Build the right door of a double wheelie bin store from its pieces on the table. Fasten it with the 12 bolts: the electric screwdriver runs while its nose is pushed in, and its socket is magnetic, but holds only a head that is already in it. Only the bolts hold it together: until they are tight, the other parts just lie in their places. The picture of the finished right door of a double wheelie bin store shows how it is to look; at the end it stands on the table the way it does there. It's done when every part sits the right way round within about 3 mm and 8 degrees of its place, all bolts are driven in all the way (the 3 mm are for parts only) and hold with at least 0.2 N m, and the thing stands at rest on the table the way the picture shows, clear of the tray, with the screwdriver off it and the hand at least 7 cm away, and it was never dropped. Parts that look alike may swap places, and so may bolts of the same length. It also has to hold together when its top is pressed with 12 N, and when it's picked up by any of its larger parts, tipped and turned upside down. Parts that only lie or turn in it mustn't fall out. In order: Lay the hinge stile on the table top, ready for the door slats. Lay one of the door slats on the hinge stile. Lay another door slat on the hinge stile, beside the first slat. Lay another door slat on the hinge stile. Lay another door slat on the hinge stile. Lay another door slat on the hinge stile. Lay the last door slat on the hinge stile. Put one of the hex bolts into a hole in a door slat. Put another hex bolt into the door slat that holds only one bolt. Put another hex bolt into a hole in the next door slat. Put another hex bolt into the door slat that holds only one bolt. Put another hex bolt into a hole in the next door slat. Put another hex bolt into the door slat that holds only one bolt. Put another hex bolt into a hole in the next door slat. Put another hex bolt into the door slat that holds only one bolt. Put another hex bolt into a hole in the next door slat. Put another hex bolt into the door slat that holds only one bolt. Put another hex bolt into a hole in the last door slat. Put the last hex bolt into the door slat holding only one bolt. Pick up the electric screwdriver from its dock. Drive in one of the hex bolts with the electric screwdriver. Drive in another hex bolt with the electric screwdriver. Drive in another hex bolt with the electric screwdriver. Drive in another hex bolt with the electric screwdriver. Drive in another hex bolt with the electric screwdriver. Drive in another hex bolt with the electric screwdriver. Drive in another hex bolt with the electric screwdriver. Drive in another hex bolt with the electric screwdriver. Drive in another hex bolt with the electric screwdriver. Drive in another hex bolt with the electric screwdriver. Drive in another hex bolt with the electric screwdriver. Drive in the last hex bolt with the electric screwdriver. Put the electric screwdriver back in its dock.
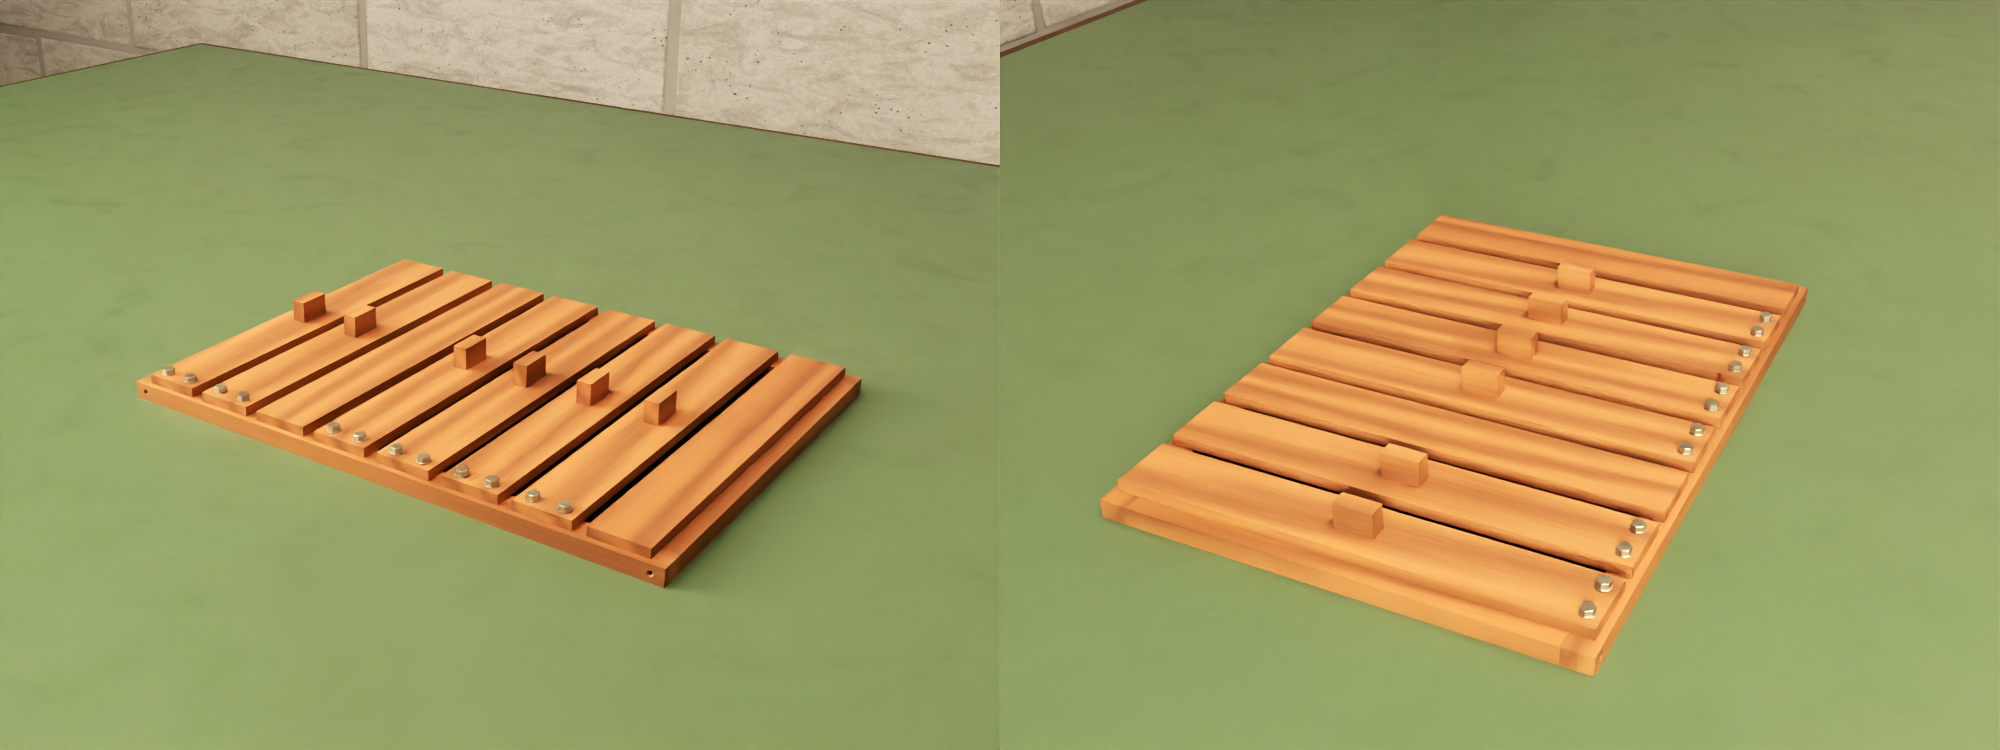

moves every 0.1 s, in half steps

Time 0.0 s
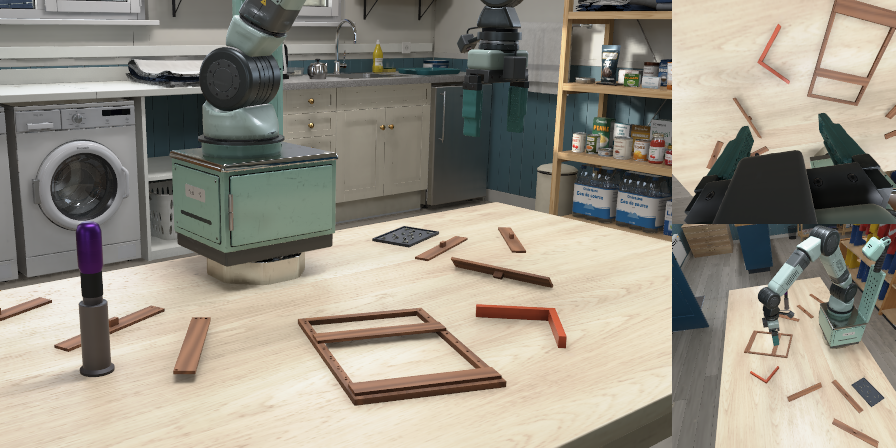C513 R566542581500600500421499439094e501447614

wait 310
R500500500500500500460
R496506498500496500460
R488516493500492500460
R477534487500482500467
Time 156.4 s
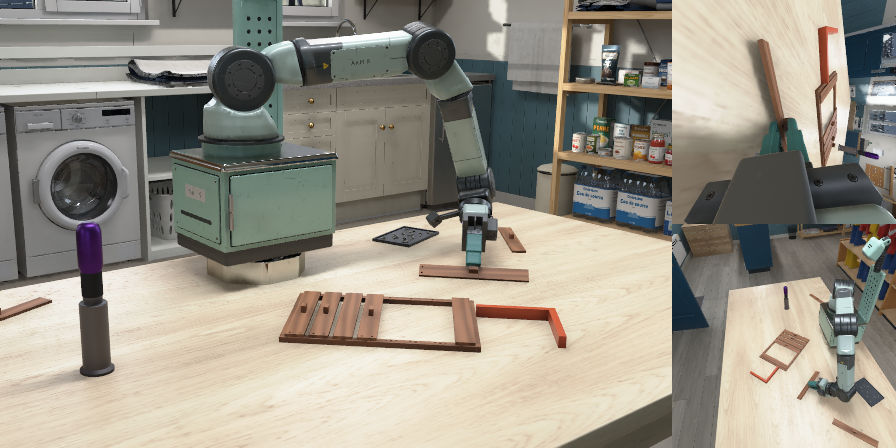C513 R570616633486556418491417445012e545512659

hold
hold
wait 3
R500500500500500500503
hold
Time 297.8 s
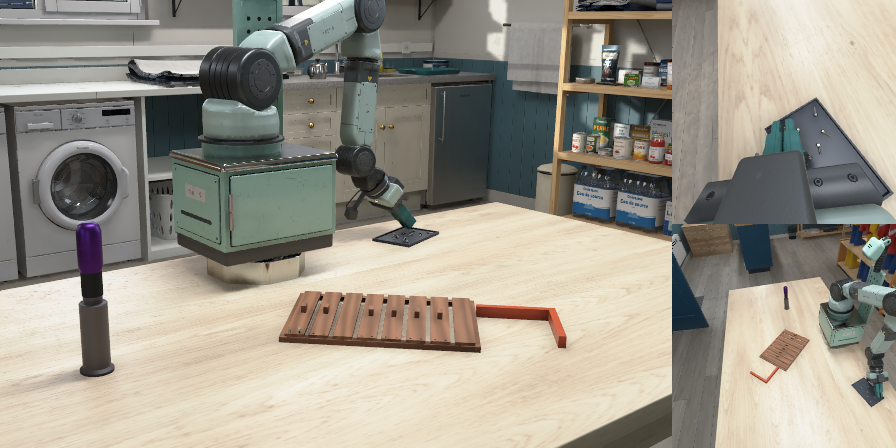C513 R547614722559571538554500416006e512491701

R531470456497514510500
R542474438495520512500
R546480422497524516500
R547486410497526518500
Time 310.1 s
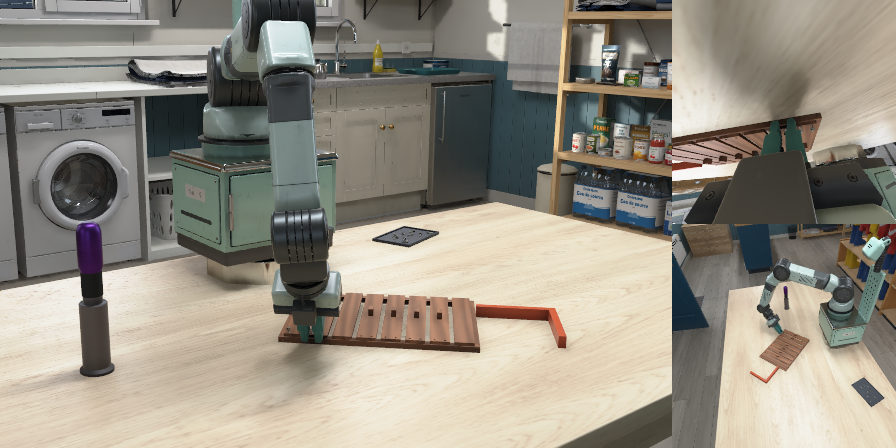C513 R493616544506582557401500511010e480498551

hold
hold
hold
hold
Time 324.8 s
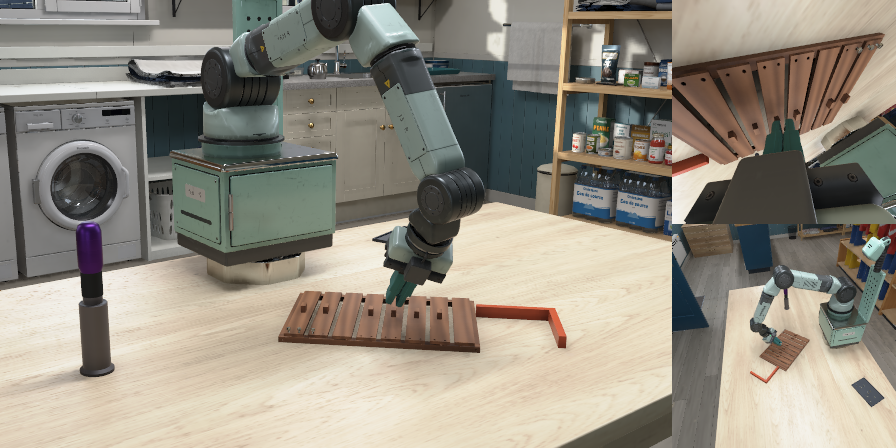C513 R524607559473583549404472494006e507493566

R423504440511500477500
R419504441509500476500
R419506447507502476500
R426510458505502476500
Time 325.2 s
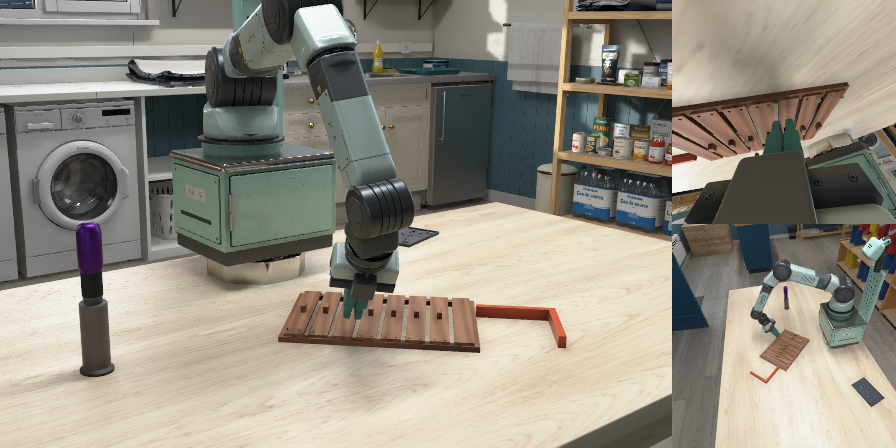C513 R506608547489583555401491494006e488494555

R434514466503502480500
R455518479503500486500
R478520491500500492500
R492518500
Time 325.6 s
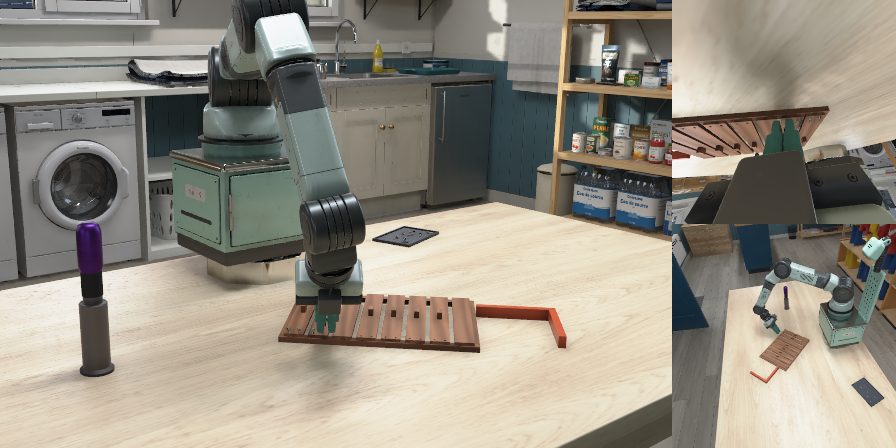C513 R498612543497583556400500494006e477497551

R496512502
hold
hold
hold
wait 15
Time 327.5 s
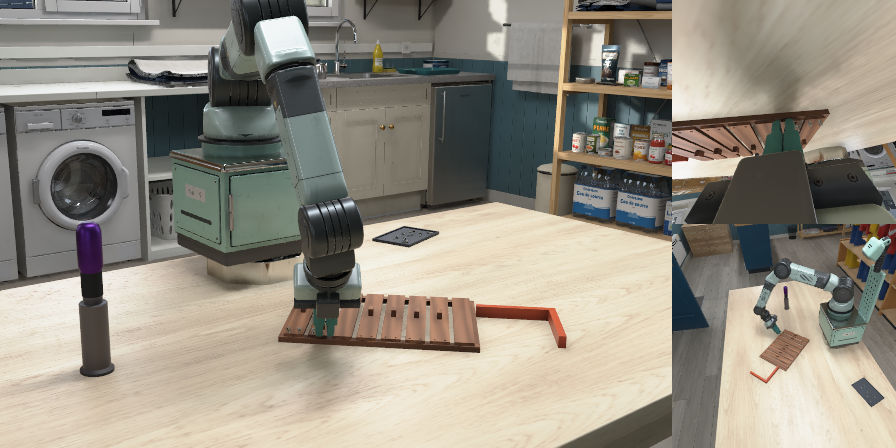C513 R498613543497583556400500494006e477498550

R500504500
R500508502
R498508504
R498506502
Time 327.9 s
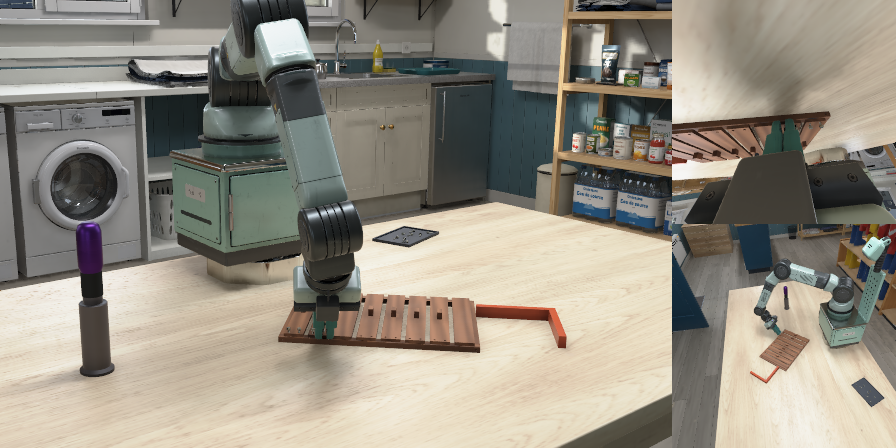C513 R497615544497583556400500494006e477498550

R498504500
R498504502
hold
R500502500
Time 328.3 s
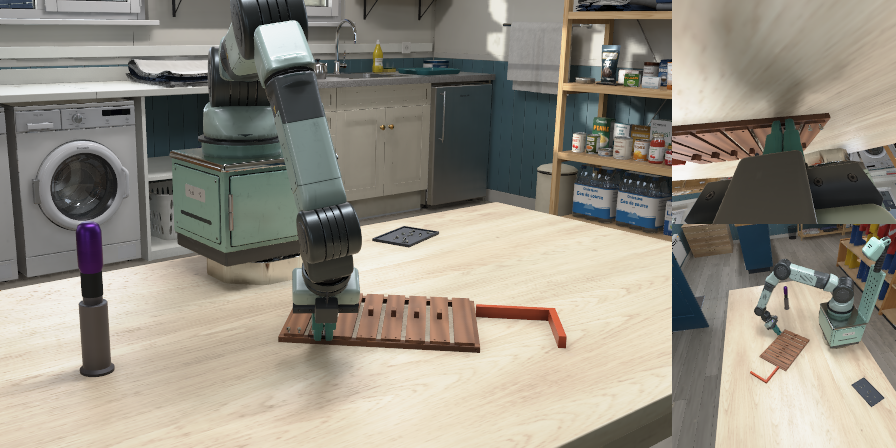C513 R497615544497583556400500494006e477499550

hold
R500502500
R500502500
R502502500
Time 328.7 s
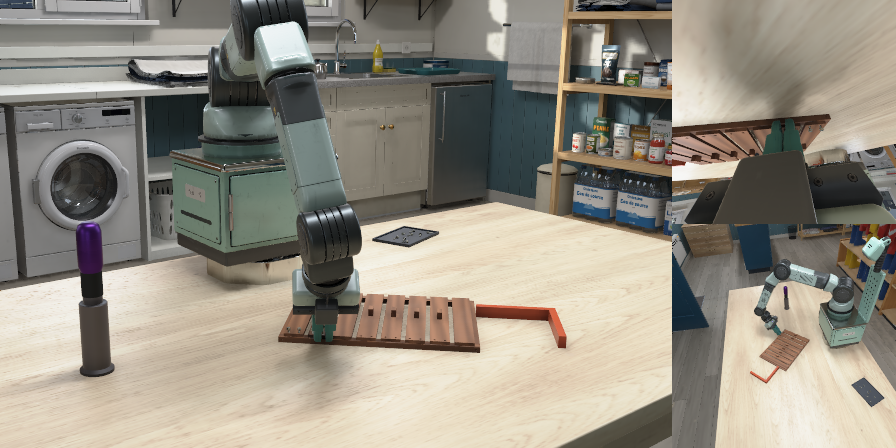C513 R497616544497583556400500494006e477499550

R502502500
hold
hold
hold
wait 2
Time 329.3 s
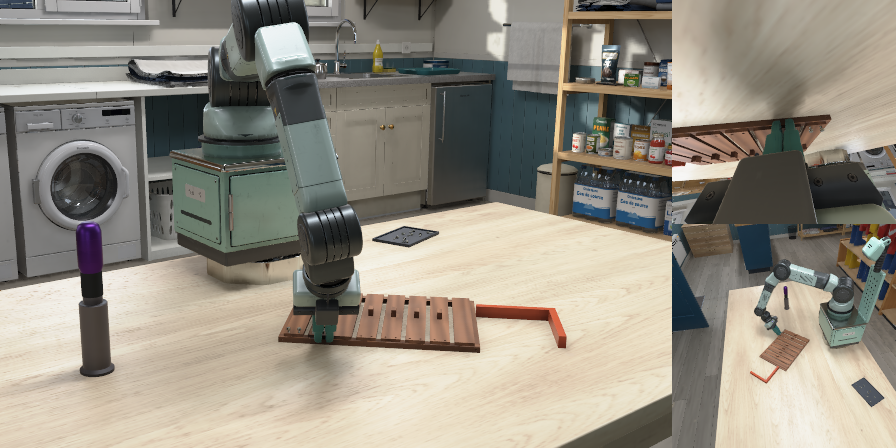C513 R497616544497583556400500494006e477500550

R500500500502500500514
R502500500502500500504
R504500500
hold
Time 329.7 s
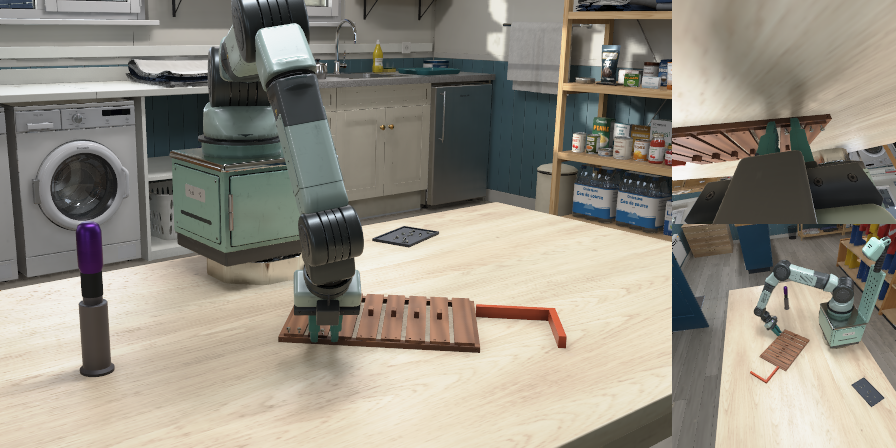C513 R498616544496582557400500494019e477500550

hold
hold
hold
hold
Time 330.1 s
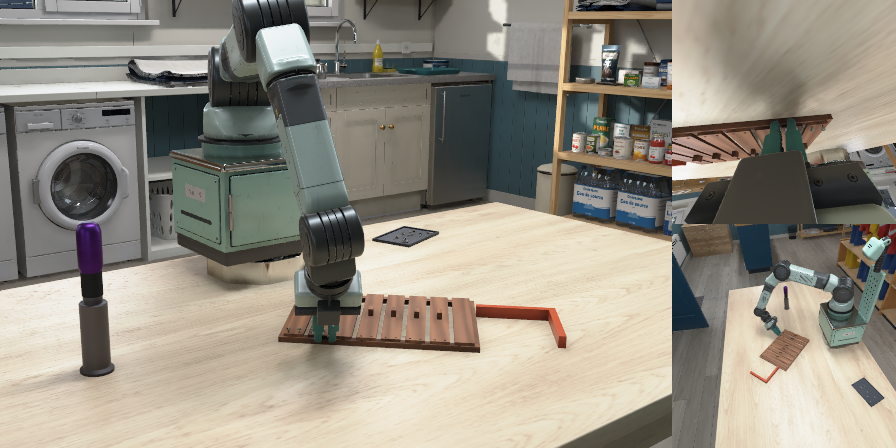C513 R498616544496582557400500494010e477500550

hold
hold
hold
hold
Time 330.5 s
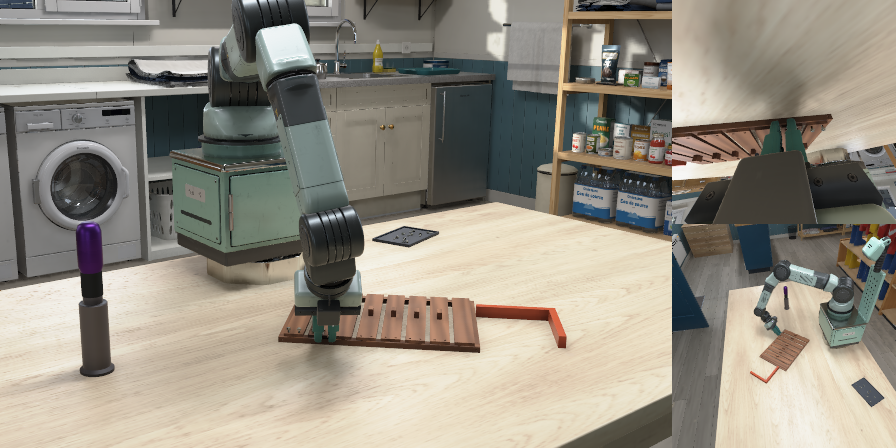C513 R498616544497582557400500494010e477500550

hold
hold
hold
hold
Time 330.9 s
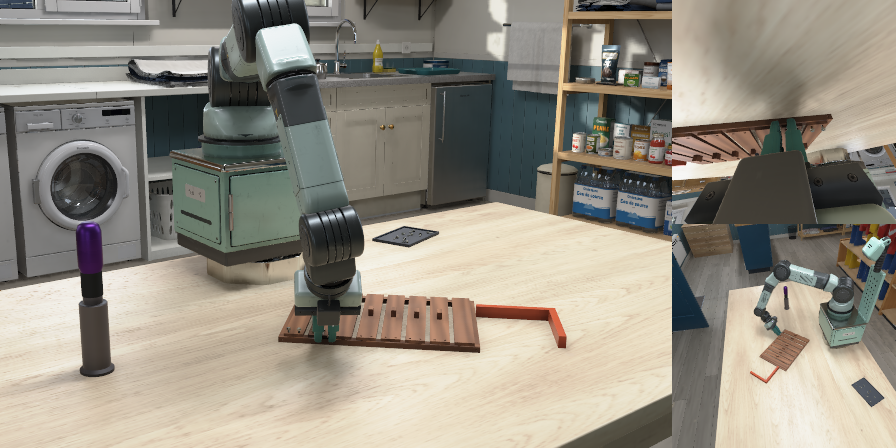C513 R498616544497582557400500494010e477500550

hold
hold
hold
hold
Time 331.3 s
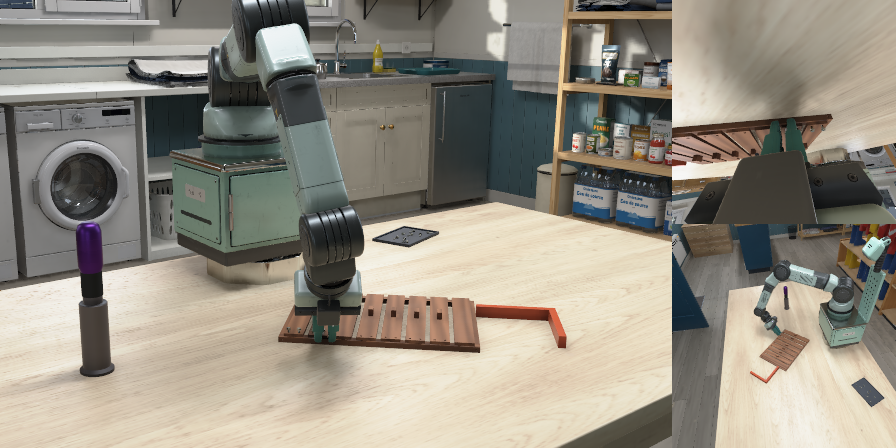C513 R498616544497582557400500494010e477500550

hold
hold
hold
hold
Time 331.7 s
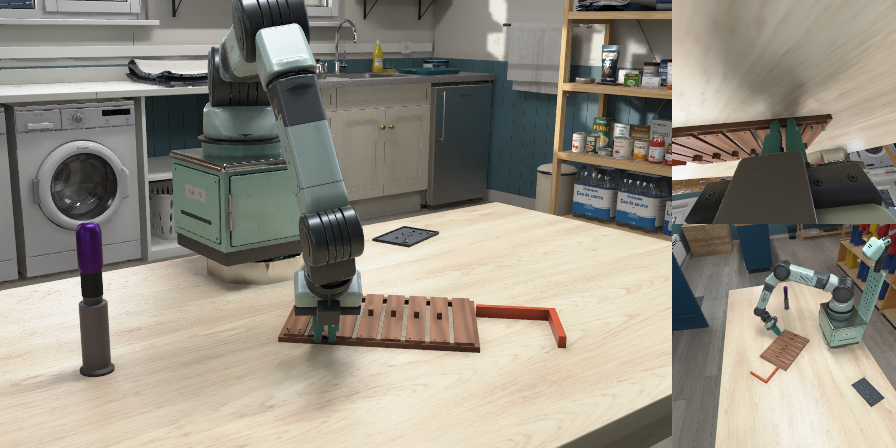C513 R498616544497582557400500494010e477500550

hold
hold
hold
hold
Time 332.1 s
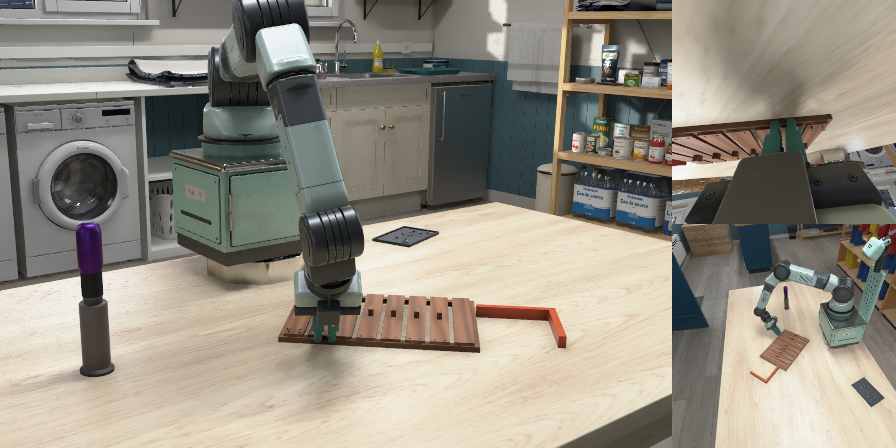C513 R498616544497582557400500494010e477500550

hold
hold
hold
hold
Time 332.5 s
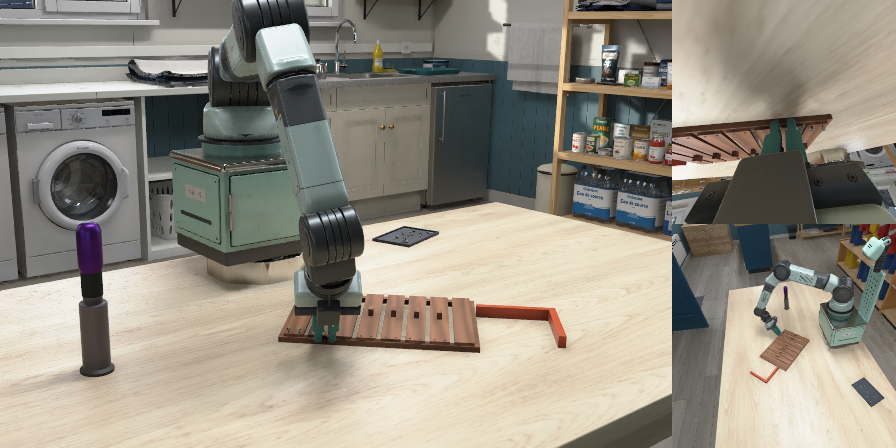C513 R498616544497582557400500494010e477500550

hold
hold
hold
hold
hold
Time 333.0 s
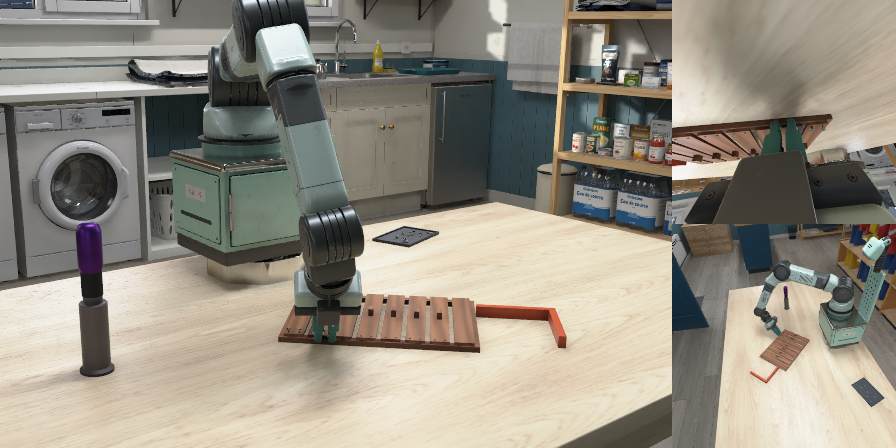C513 R498616544497582557400500494010e477500550

hold
hold
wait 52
R500498498
R500496498
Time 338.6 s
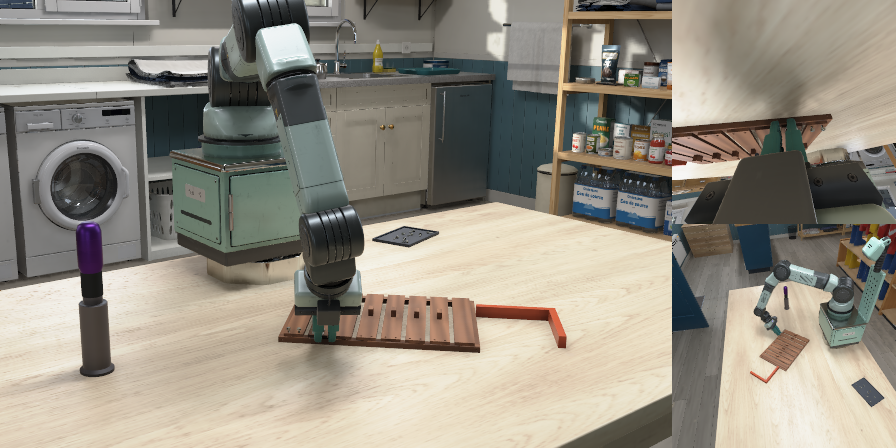C513 R498616544497582557400500494010e477500550

R502494498
Re512494505
Re524494507
R500494498498500500500
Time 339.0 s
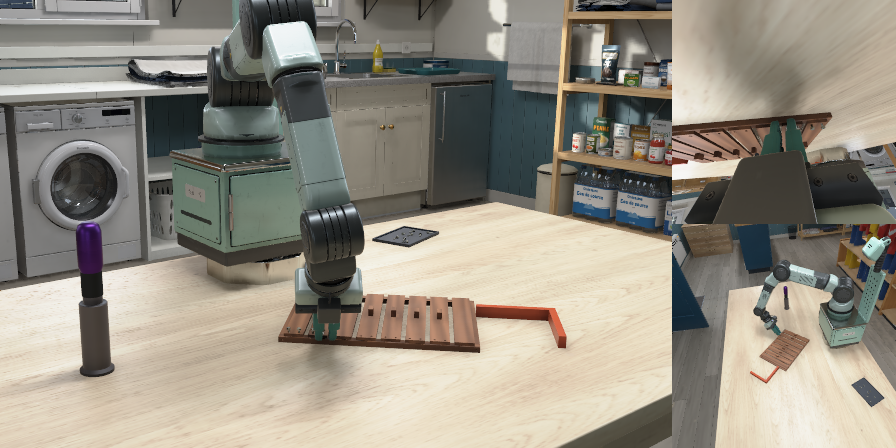C513 R498615543497582557400500494010e480499551

R504484496498498500500
R520476501496494498500
R543472510490486497500
R565476520486480497500
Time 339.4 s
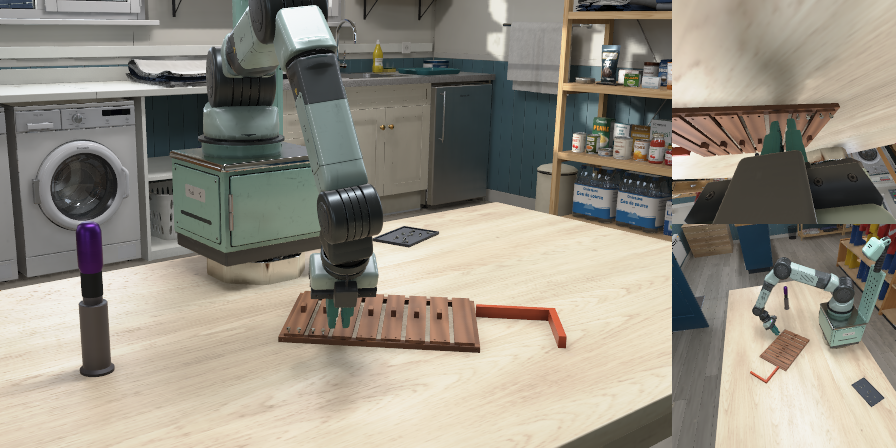C513 R505609545494586551401501487010e483494554

R579484528482474495500
R584494537482472495500
R586500545482472493500
R589500549480472491500
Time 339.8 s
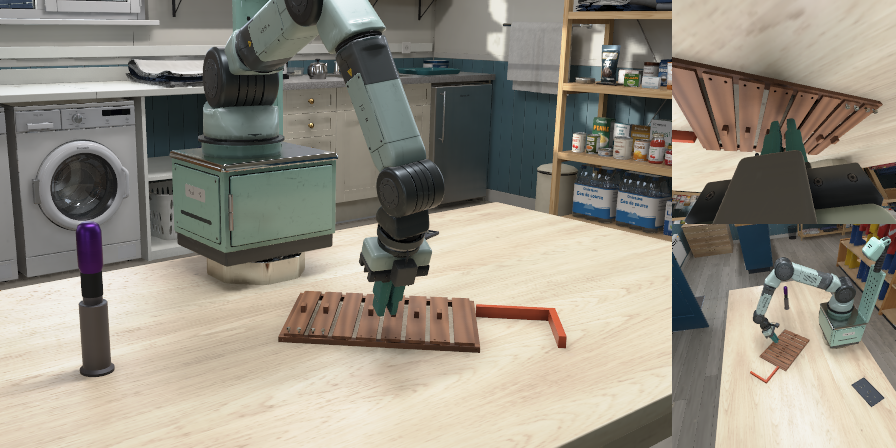C513 R523608553489592537406503466010e496487562

R584500547480474491500
R583498551482472491500
R581496561483472489500
R578496570483472487500
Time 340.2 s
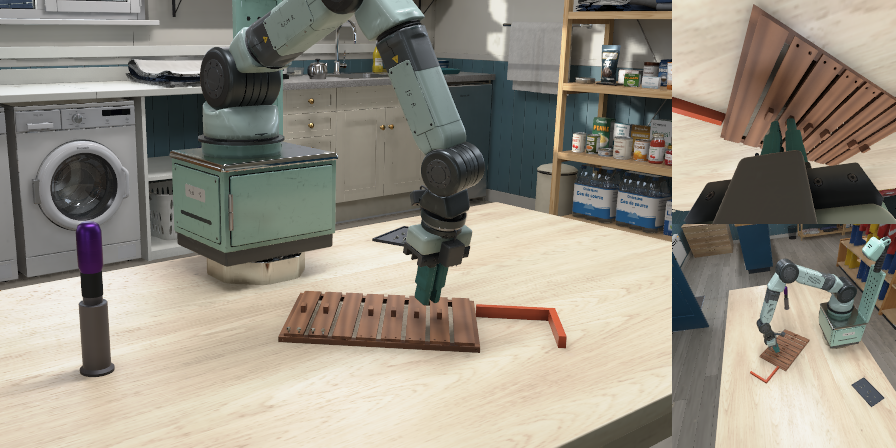C513 R541608566490597522416504447010e509483573

R574500576485472487500
R566502574485472487500
R564500574485474487500
R560500575487474487500
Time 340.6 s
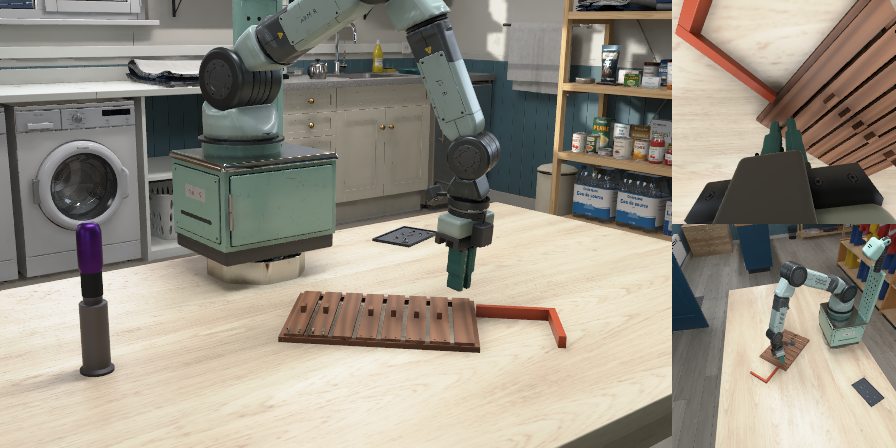C513 R556608583497599509429504429010e520479588

R558502581489474485500
R551502585489474485500
R549500591489472483500
R543498587489474483500
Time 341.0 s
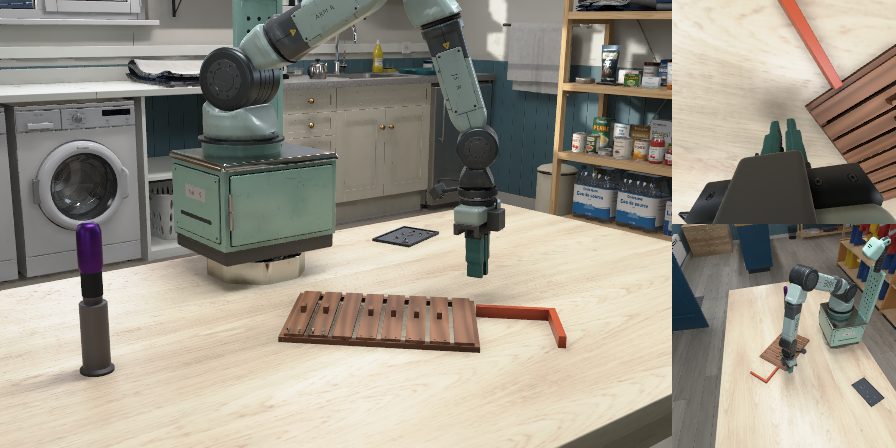C513 R567608602507600501446505416010e528477604

R539498594489474483500
R533498598491474483500
R528500602491472481500
R524500604491472481500
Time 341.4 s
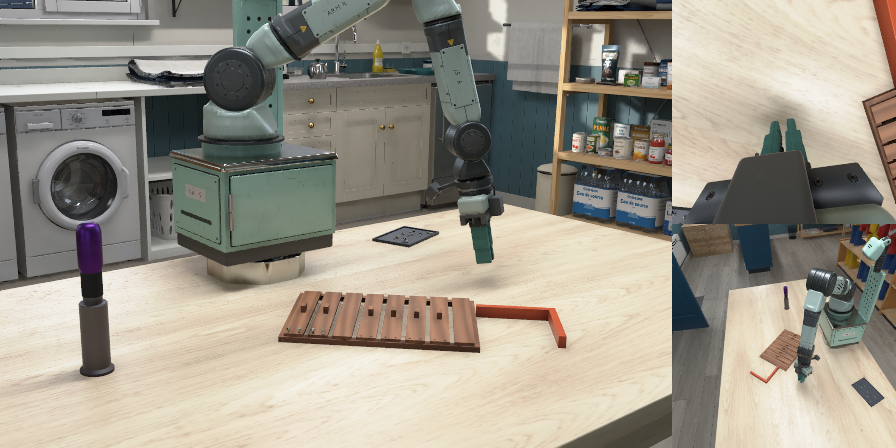C513 R574608624520598497465505407010e533475625

R518500601493474484500
R516500603495474482500
R510502599495474482500
R506502601495474482500
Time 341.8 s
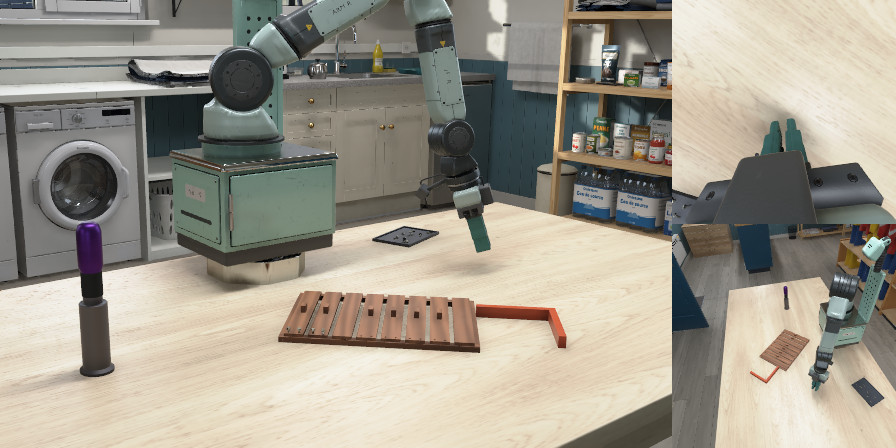C513 R576608646534594499485504401010e533475648

R504500600497474482500
R499496596497476482500
R492496604499474482500
R486498601499476482500
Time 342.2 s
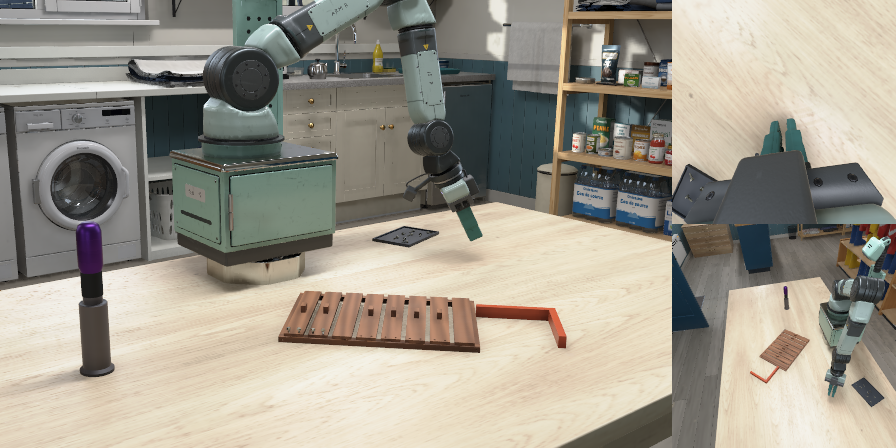C513 R575608668546588505505504400010e528477668

R478498603499476480500
R476498601501476482500
R476502605501474482500
R470504604503474482500e456524578
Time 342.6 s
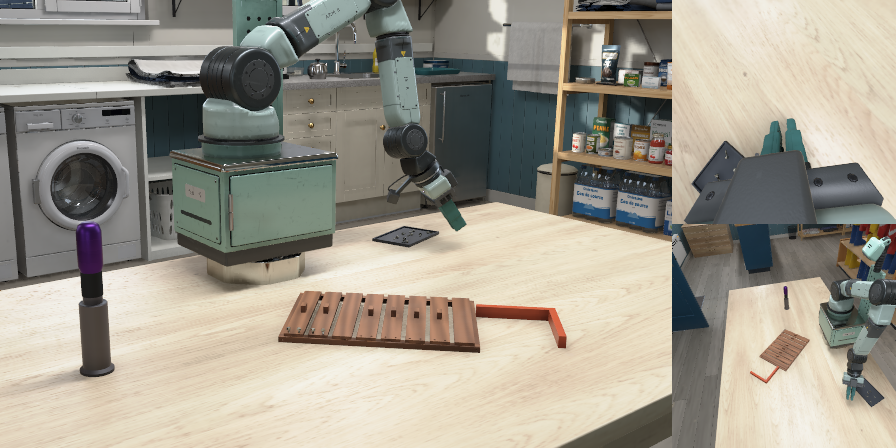C513 R570608691556581515524502403010e520481686

R462502600503474482500
R459504596503476482500
R461510590505478482500e469528546
R466512576505480486500e484526529
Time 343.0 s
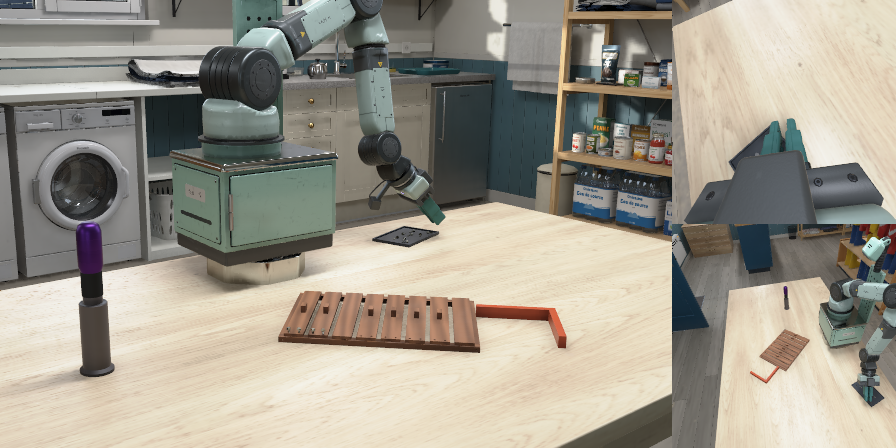C513 R561610711562573528541501409010e510486700

R475510547502486492500e497518512
R485506525502492494500
R495502510e504504498
hold
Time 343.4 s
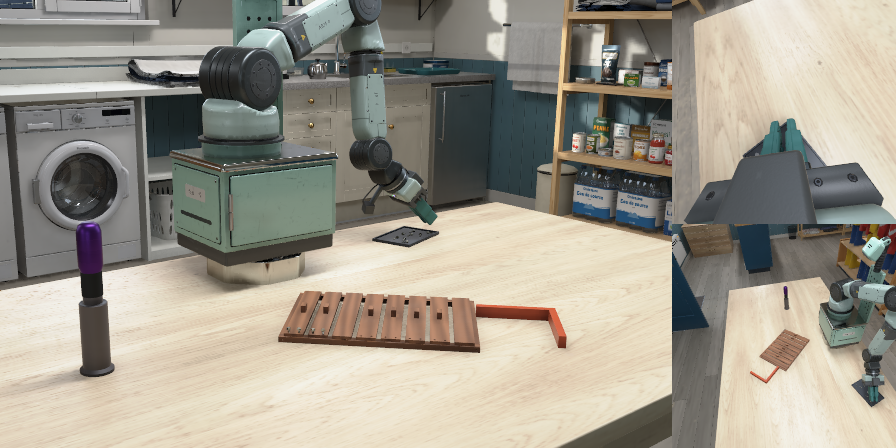C513 R558611716563570532545500411010e510489702

hold
hold
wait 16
R500504498500502500500
R502512498500506500500
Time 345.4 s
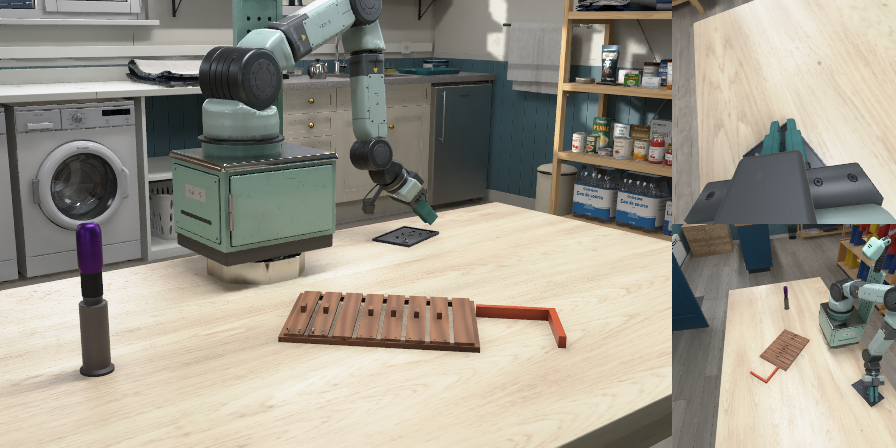C513 R558611716563570532545501411010e510489702

R502520498498508502500
R502524498498508502500e506520504
R502520500
R500514500500502500500
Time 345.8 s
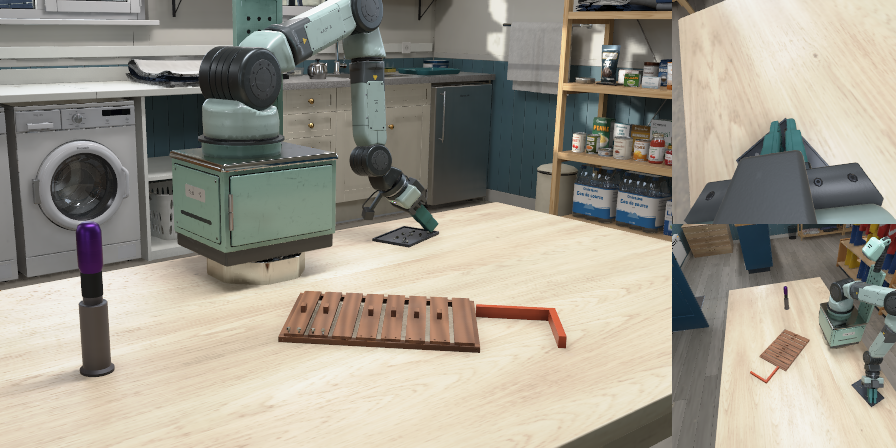C513 R559615715564571528540500408010e511493703

R498510500
R498508500
R498504500
R498504500500500500490
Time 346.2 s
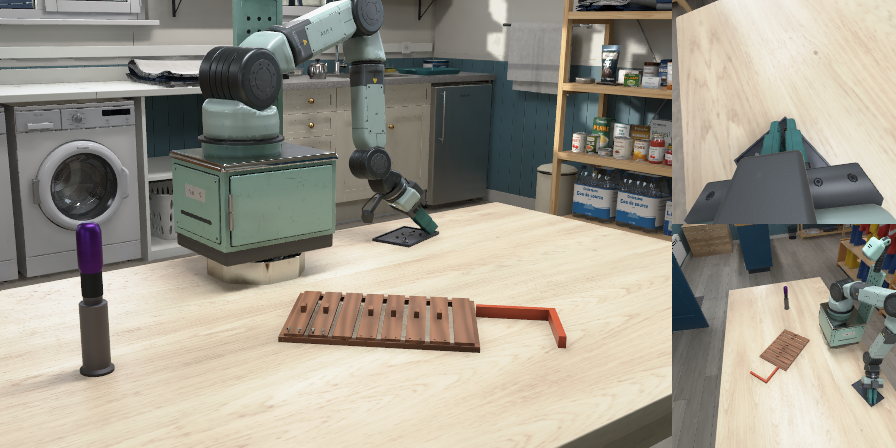C513 R559617715565571528540500408010e511494703

hold
hold
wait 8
R498502502
R498496502
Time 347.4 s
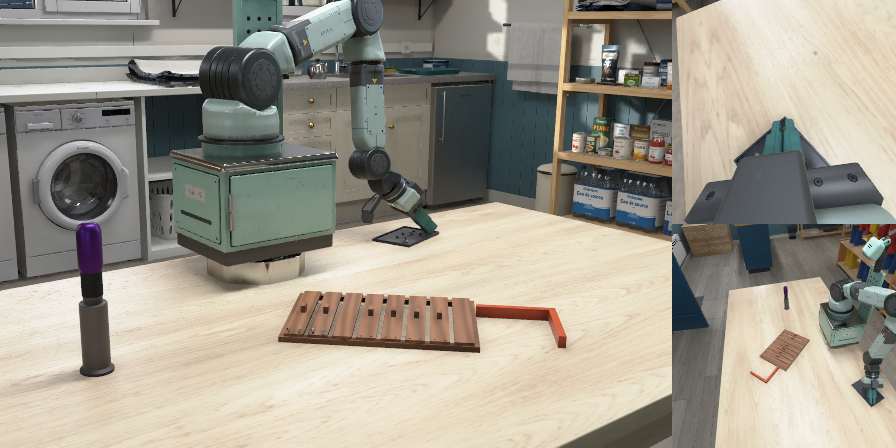C513 R559617715565571528540500408006e511494703

R502486494500502502500
R511476483500506504500
R522472465500510508500
R533474446499516512500
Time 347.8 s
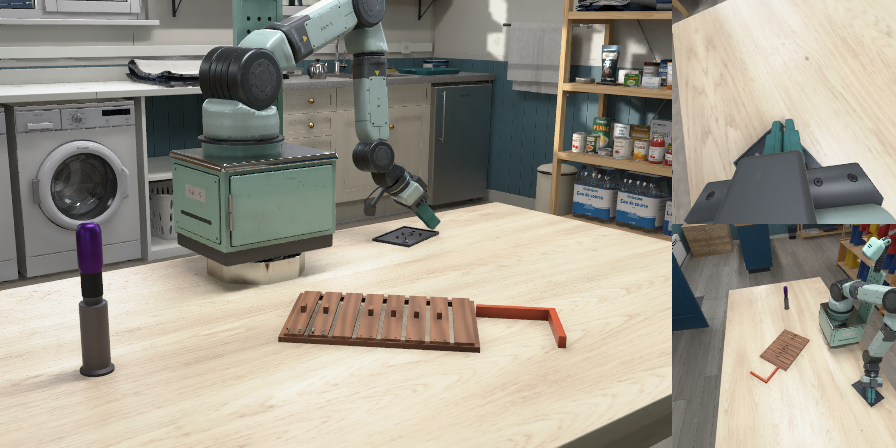C513 R561612712564573525536501407006e512489700

R540478424501522516500
R545484410501524518500
R541492406501526520500
R537494404501526520500
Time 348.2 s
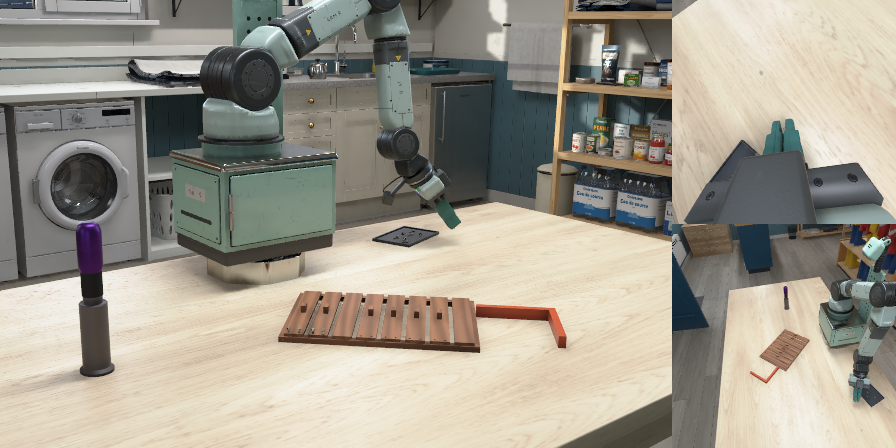C513 R570609693557581515518505402006e521481685

R534496402503528520500
R527496403503528518500
R522498399503528518500
R518498399505528518500
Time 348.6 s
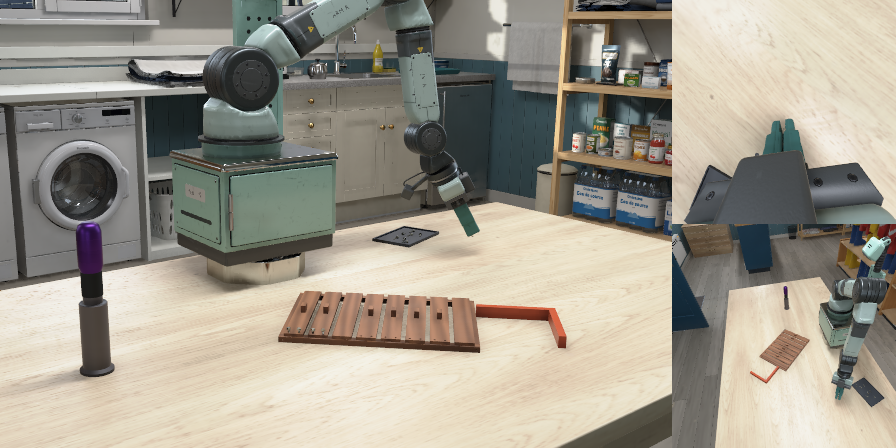C513 R577608672547588505496508400006e529477668

R514500397507528520500
R508502396507526520500
R504502392507528518500
R496502396507528518500
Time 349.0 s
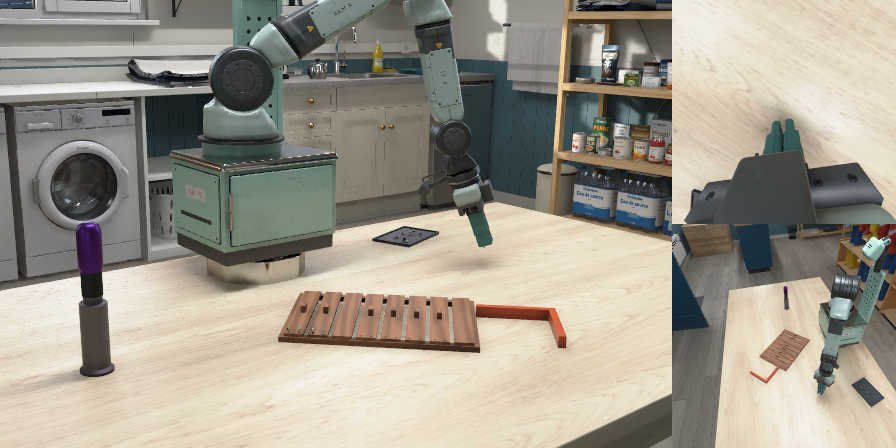C513 R579608649534594501474511404006e534476647

R490502395509528519500
R486502399509528517500
R484500401509528517500
R478500397511530519500
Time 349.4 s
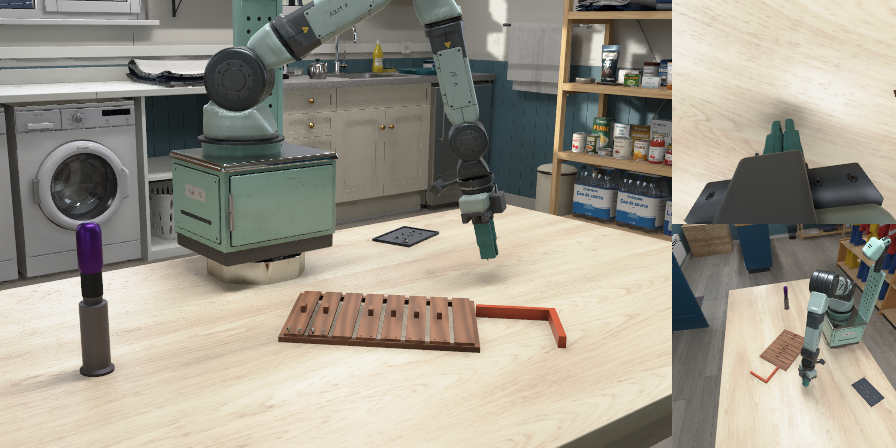C513 R576608626521598501453512413006e534475626

R472498398513528517500
R469496402511528515500
R465498402513530517500
R461500404513530517500
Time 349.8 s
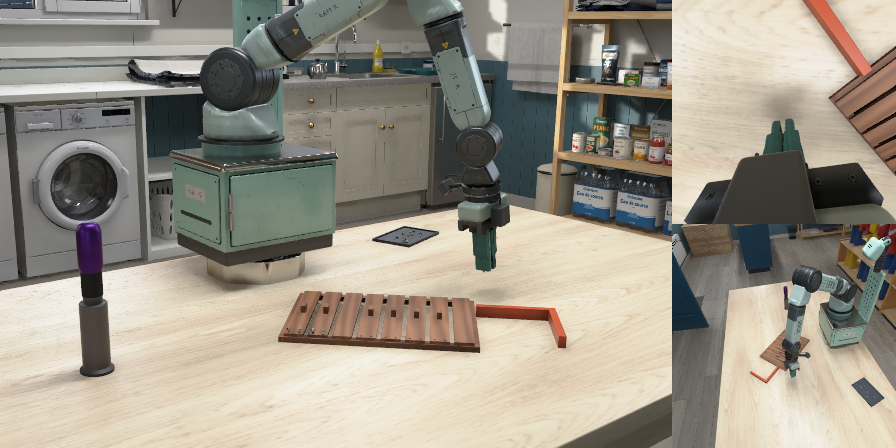C513 R570608604510599507433512427006e529476606

R459500410513528515500
R455500409513528515500
R451500413515530513500
R447500417515530513500
